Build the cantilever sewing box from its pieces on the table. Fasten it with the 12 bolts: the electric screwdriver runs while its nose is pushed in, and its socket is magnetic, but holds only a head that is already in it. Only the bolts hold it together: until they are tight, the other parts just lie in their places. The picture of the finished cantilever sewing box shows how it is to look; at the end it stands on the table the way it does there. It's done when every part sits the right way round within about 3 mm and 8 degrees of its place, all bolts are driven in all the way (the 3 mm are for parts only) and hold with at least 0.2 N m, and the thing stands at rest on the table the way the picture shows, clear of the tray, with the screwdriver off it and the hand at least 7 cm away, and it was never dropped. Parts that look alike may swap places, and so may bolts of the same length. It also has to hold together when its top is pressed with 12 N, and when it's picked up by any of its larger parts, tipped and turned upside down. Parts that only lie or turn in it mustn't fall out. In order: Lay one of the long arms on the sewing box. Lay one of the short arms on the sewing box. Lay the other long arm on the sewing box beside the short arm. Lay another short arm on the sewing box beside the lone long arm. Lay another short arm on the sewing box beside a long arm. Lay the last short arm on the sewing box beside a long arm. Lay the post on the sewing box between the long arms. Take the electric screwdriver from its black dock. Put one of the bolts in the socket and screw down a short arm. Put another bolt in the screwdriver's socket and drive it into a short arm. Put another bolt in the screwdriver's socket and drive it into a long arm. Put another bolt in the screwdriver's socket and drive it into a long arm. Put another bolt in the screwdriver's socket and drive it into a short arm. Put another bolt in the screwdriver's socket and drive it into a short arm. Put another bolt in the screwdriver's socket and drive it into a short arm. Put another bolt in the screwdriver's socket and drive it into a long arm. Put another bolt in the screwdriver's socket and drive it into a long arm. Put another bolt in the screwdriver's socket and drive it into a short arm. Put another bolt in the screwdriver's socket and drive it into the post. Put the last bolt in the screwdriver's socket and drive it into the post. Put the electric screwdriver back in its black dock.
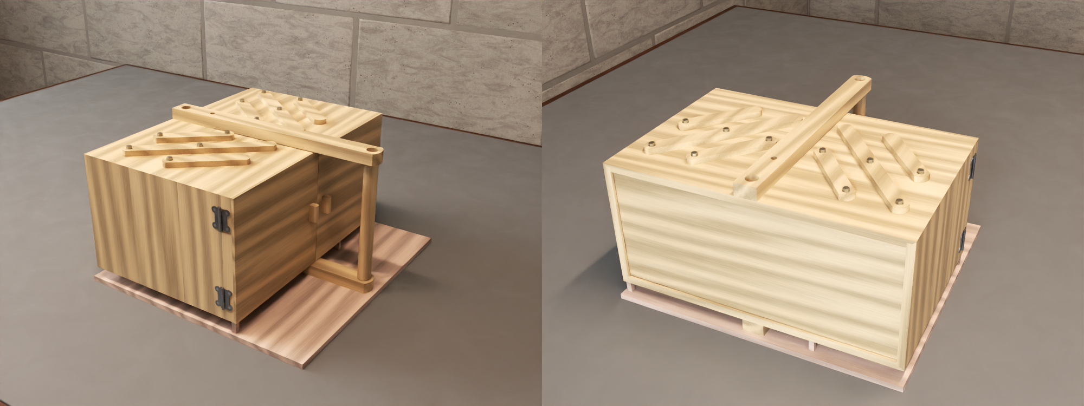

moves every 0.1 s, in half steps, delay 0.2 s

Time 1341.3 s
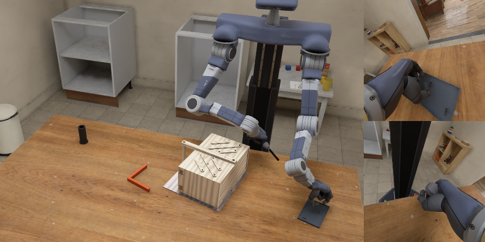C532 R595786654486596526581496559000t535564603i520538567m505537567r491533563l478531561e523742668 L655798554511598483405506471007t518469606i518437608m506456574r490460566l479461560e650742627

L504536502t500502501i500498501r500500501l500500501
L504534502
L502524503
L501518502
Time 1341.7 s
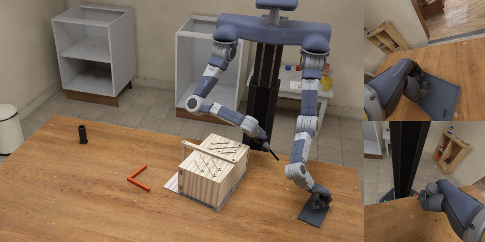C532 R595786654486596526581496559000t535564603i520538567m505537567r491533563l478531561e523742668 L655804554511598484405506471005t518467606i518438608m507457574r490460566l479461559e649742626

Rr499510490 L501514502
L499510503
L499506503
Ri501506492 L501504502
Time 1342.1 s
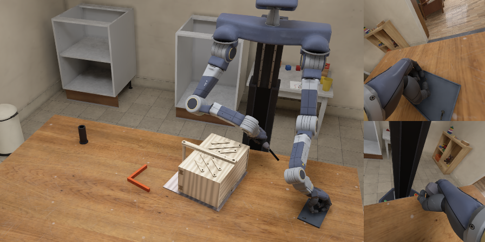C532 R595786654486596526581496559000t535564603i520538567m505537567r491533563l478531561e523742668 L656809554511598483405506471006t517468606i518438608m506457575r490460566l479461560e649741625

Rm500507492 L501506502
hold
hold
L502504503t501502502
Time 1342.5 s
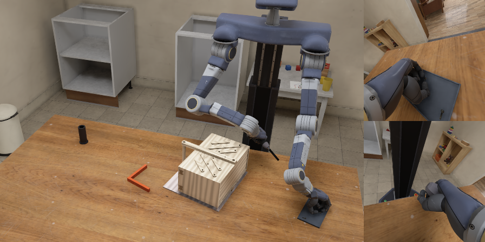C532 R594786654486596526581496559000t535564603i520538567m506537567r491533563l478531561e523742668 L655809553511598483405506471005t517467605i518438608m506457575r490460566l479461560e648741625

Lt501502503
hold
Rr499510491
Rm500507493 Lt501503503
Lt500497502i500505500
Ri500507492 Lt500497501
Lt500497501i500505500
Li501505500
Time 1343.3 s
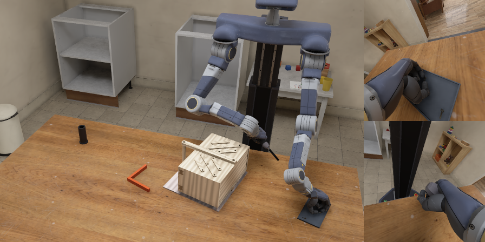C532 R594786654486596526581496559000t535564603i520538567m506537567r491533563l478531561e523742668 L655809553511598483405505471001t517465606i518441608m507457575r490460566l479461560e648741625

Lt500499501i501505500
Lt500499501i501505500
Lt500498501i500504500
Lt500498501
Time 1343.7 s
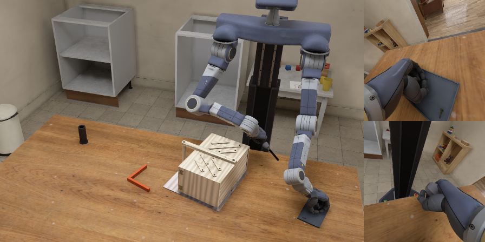C532 R594786654486596526581496559000t535564603i520538567m506537567r491533563l478531561e523742668 L655809553511598483405506471000t518462605i519447608m507457575r490460566l479461560e648741625

Lt500497501
Lt500500499i501502499m500500499
Rr499510490 Lt500498498i501504497m500500497r500500497l500500498
Ll501500497
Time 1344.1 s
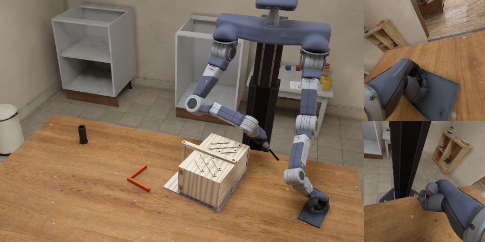C532 R594786654486596526581496559000t535564603i520538567m506537567r491533563l478531561e523742668 L655809553511598483405506471000t518461606i519448608m507457574r490460566l479461560e648741625

Lm500500497r500500497
Lt500497500m500500497r500500497l501499497
Lm500500497r500500497
Lm500500497r500500497l500500498
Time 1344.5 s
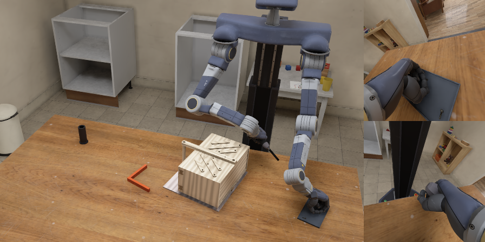C532 R594786654486596526581496559000t535564603i520538567m506537567r491533563l478531561e523742668 L655809553511598483405506471000t518462605i519449607m507456570r490460562l479461556e648741625

Lm500500497r500499497l500500498
Ri501507492 Lm500500497
Lm500500497l500499499
Lm500499498r499499499l500499499
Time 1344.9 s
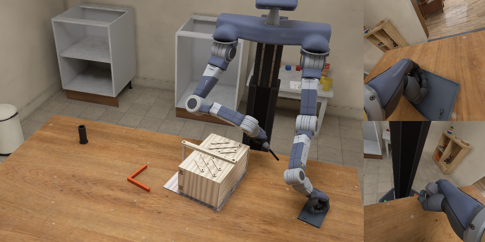C532 R594786654486596526581496559000t535564603i520538567m506537567r491533563l478531561e523742668 L655809553511598483405506471000t518462605i519449607m507456567r490459559l479460554e648741625

hold
Ll500499499
Rm499507493
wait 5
Rm500507493
Lt500497499
hold
hold
Li500504499
hold
hold
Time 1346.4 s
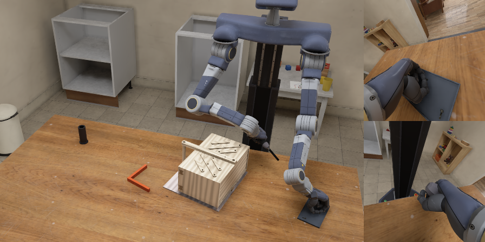C532 R594786654486596526581496559000t535564603i520538567m505537567r491533563l478531561e523742668 L655809553511598483405506471000t518462605i519449607m507455565r490458558l478459552e648741625

hold
hold
Rm500507493
hold
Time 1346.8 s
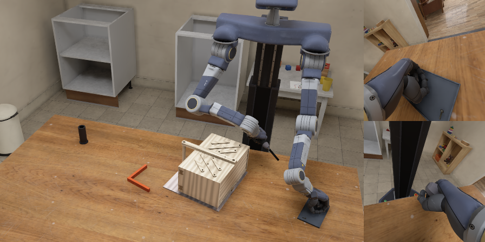C532 R594786654486596526581496559000t535564603i520538567m505537567r491533563l478531561e523742668 L655809553511598483405506471000t518462605i519449608m507455565r490458558l478459552e648741625

hold
hold
Rr498510490
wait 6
Rr499510490 L502502503
L500498504
L501492506504502502500
L501484506507504505500
L500478507512510509500i501503498
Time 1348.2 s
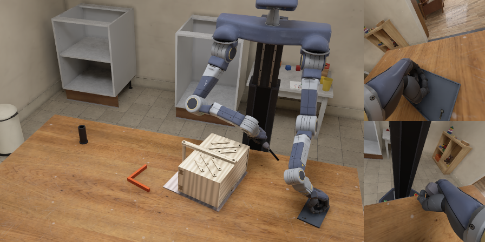C532 R594786654486596526581496559000t535564603i520538567m505537567r491533563l478531561e523742668 L655809554510598484404505471000t518462606i519450608m507455565r490458558l478459552e649741625

L498476513517516513500e520506507
L496476516524522521500
L492478518529528527500
L491480521530534531500
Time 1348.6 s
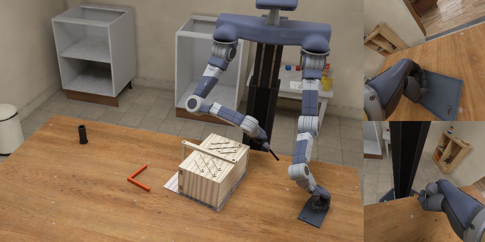C532 R595786654486596526581496559000t535564603i520538567m505537567r491533563l478531561e523742668 L654804556498600497401498483000t518462606i520450608m507455565r490458558l478459552e653743627

L490482522528538532500
Ri501507493 L487484521526540533500
L484486521525540534500
L483486522520542535500t501496498
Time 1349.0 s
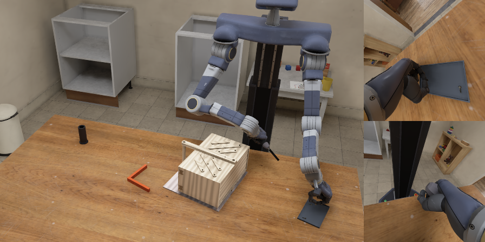C532 R595786654486596526581496559000t535564603i520538567m505537567r491533563l478531561e523742668 L651800561477595522404475508000t518462606i520450608m507455565r490458558l478459552e656744629

L483486522517544537500
L483488522514544536500
L482490520511544535500
Rr499510491 L483490519508544534500
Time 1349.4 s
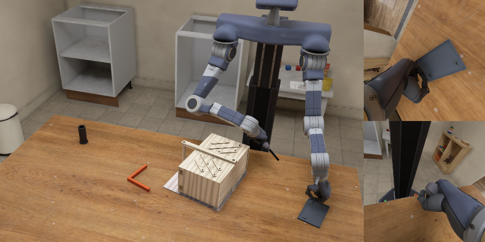C532 R595786654486596526581496559000t535564603i520538567m505537567r491533563l478531561e523742668 L647797566465584542418451530000t518462606i520450608m507455565r490458558l478459552e658744630

L483490519505544536500i500502499
L482490517503544537500
R500496500 L482490517501546537500
R503488498i501506492 L487490517498546536500
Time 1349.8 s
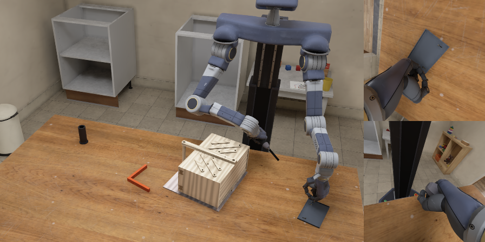C532 R595786654486596526581496559000t535564603i520539567m505537567r491533563l478531561e523742668 L643794571461569561454428552000t518462606i520450608m507455565r490458558l478459552e661745631

R505482493 L487490517495544535500
R510478485 L487490517492542537500
R514476476r499510490 L488488516489542537500
R521482465 L491488517486542536500
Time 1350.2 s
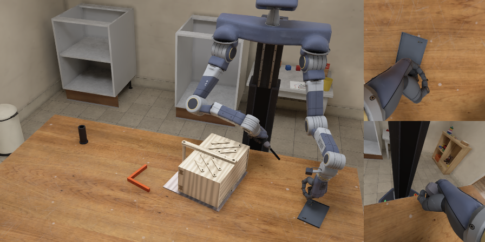C532 R595784652486596526581496559000t535564603i520538567m505537567r491533563l478531561e524741667 L640792574466562571490423562000t518462606i520450608m507455565r490458558l478459552e662745632

R526492457 L493490516484542537500
R528508453i500507492 L494490513483540538500
R527524454 L494492513480538537500
R523534459 L494494513477536536500
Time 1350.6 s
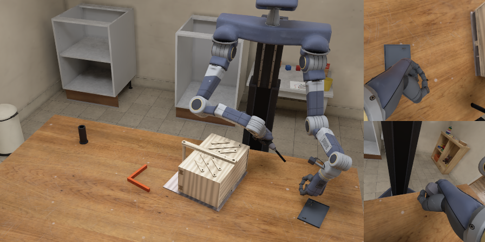C532 R601782642486595526581496559000t535564603i520538567m505537567r491533563l478531561e530737656 L638790577473561574537435567000t518462606i520450608m507455565r490458558l478459552e664746634

R519536466 L494496513474536536500
R517534469496500498500 L494500510472534535500
R515528470e527486475 L495504507471530533500
R514518476 L497506506470528531500
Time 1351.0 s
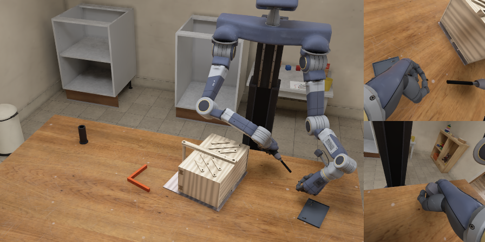C532 R606790633486595526581496559000t535564603i520538567m505537567r491533563l478531561e537735650 L637790579475568569569463562000t518462606i520450608m507455565r490458558l478459552e665747635

R511510482 L496508505470524529500
R506502487 L496508505476518523500
R503500494 L497506506482512517500
R502498499 L497502506488508511500
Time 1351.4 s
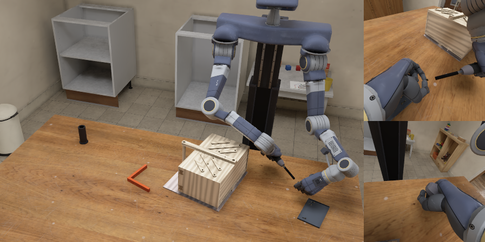C532 R609793628486596526581496559000t535564603i520538567m505537567r491533563l478531561e541733646 L636792579471576558585492552000t518462606i520450608m507455565r490458558l478459552e665747637

L497500506494504506500
L497498506
L497496506
hold
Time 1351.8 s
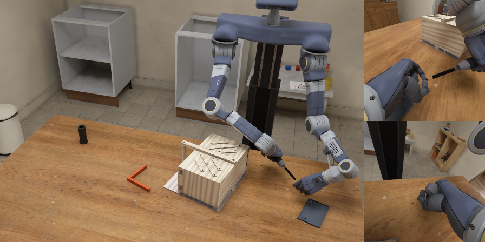C532 R609793628487596526581496559000t535564603i520538567m505537567r491533563l478531561e542733646 L636793580469578555587500549000t518462606i520450608m507455565r490458558l478459552e665748638

L498498504
L498498504
L498498504
Ri501506492
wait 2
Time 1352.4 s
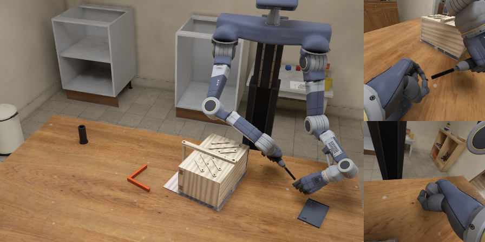C532 R609794628487596526581496559000t535564603i520538567m506537567r491533563l478531561e542733646 L636792581469578555587500549000t518462606i520450608m507455565r490458558l478459552e665748638

Rm501507492
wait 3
Rm500507493
hold
Rm499507493 Lt501495497
hold
Li500502499
hold
hold
